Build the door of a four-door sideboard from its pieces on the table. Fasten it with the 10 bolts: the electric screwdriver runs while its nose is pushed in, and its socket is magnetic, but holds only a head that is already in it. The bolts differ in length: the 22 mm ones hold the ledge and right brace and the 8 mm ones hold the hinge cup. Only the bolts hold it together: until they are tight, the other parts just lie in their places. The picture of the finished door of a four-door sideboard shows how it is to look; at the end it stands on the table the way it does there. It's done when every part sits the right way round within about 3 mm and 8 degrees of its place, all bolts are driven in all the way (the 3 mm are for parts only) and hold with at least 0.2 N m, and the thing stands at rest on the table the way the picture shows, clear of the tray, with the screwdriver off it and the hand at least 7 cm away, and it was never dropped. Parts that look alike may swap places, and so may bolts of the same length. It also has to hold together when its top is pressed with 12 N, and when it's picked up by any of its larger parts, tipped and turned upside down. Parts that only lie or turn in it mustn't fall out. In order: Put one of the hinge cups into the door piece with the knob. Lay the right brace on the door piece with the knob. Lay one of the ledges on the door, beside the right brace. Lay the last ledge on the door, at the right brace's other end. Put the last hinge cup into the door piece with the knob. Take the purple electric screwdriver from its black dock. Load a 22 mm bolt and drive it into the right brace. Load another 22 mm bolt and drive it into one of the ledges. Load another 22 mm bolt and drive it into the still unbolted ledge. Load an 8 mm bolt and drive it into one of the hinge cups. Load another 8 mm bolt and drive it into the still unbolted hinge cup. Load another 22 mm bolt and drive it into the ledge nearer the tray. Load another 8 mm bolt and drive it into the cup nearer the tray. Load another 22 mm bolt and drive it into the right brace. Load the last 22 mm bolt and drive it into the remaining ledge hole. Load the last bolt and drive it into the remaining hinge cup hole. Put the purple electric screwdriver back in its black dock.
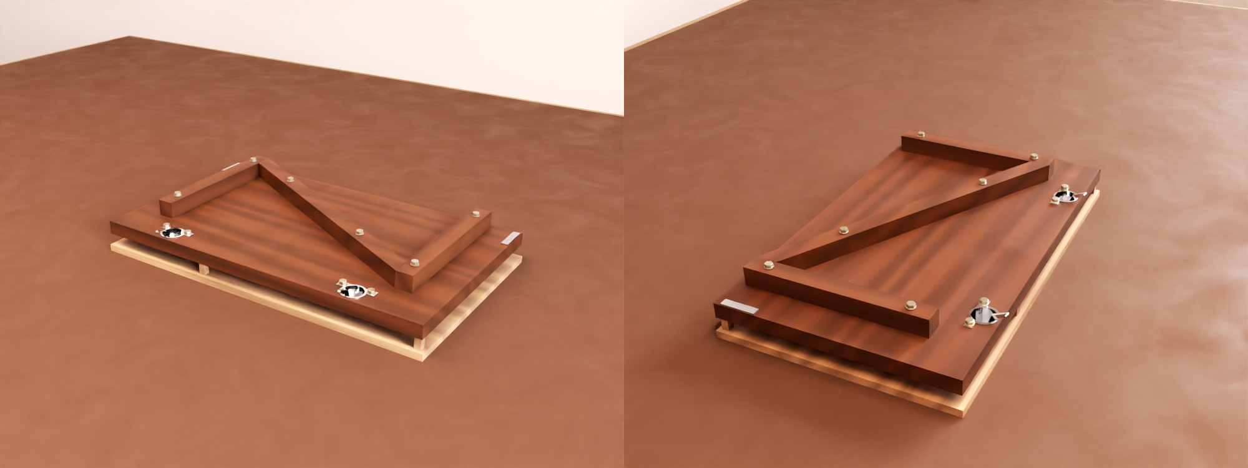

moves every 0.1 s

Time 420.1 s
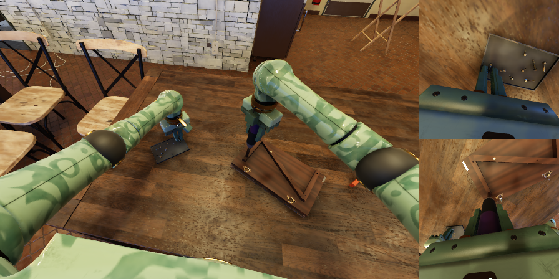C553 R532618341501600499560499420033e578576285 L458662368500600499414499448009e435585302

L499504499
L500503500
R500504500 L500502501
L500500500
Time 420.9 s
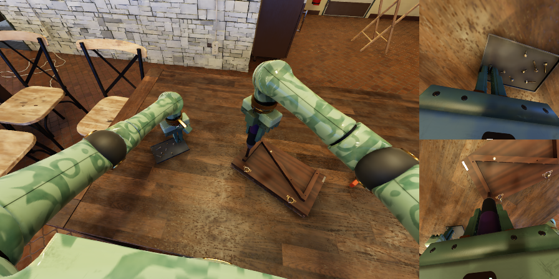C553 R532618341501600499560499420033e577577285 L458663368500600499414499448009e435586302

hold
hold
hold
R500504499
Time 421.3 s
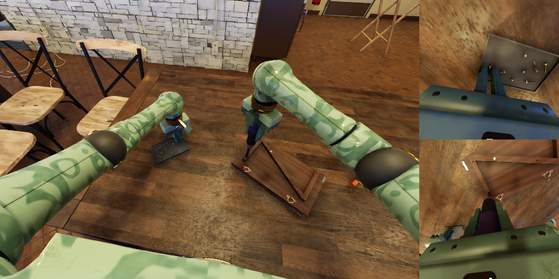C553 R532618341501600499560499420033e577577285 L458663368500600499414499448009e435586302

hold
R500504500
R500504500
hold
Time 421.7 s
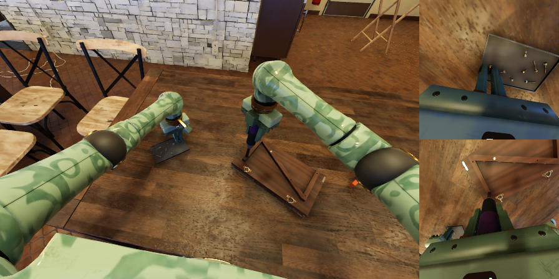C553 R532618341501600499560499420033e577577285 L458663368500600499414499448009e435586302

hold
R500504499
hold
R500504500
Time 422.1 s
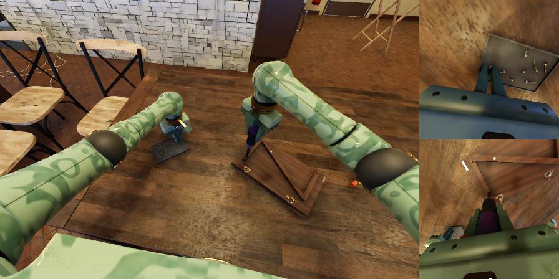C553 R532618341501600499560499420033e578577285 L458663368500600499414499448009e435586302

R500504500
hold
hold
R500504499
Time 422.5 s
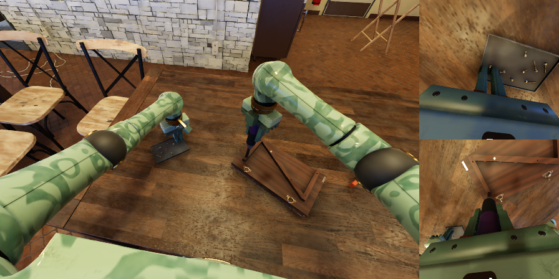C553 R532619341501600499560499420033e577577285 L458663368500600499414499448009e435586302

hold
R500504500
R500504500
hold
